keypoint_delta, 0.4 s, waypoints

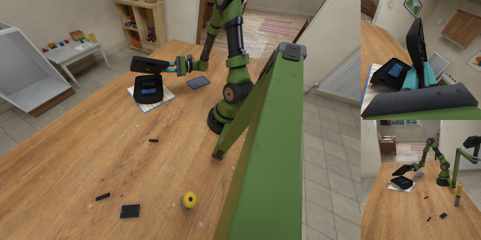R -93 364 616, -99 -2 -14, -9 -71 70, 19. Camera 537, 0 81 59, 100 0 0

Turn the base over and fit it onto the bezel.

R501479501499481510501518491
